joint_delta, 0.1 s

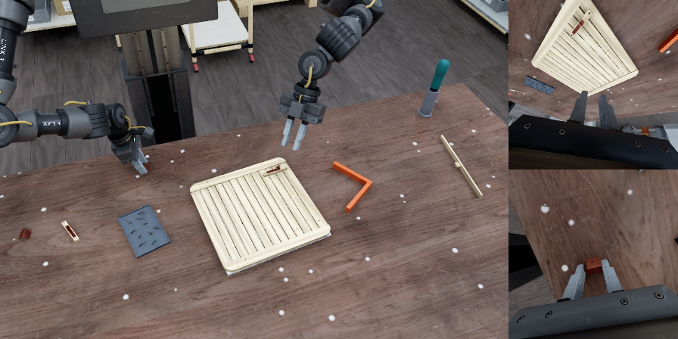R joints 52 25 -124 118 -33 -53 -103, 219 -106 17, 4 26 -96, 99 -16 0, 31. L joints 27 57 -36 125 -71 -27 82, 438 282 205, 35 -37 -86, 74 67 2, 22. Torso joints 864. Base. Camera 1188 -60 1007, -64 21 -74, 30 95 1

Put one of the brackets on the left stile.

R516501505528469493535490 L511476493486499503476492
